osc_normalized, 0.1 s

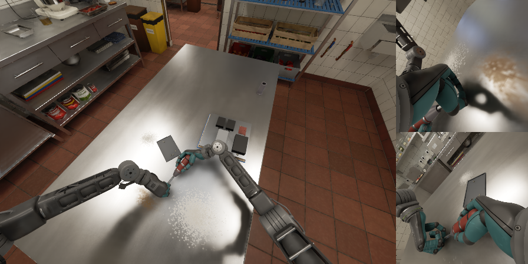R 428 89 809, -73 62 -30, 69 63 -36, 27, tips 15 24 124, 23 65 125, 7 66 125, -10 43 55. L 339 163 760, 23 -23 -94, 66 75 -2, 0, tips 19 -40 106, 19 -52 108, 7 -45 63, -10 -43 56. Base. Head 0 58. Camera 228 0 1477, 52 0 -85, 0 -100 0

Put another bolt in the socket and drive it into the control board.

[-0.006, 0.004, -0.005, 0.000, 0.000, 0.000, 0.76, 0.000, 0.000, 0.000, 0.000, 0.000, 0.000, 0.000, 0.000, 0.000, 0.000, 0.000, 0.000, 0.001, -0.001, -0.008, 0.000, 0.000, 0.000, 1.00, 0.000, 0.000, 0.000, 0.000, 0.000, 0.000, 0.000, 0.000, 0.000, 0.000, 0.000, 0.000, 0.000, 0.000, 0.000, 0.000, 0.000]
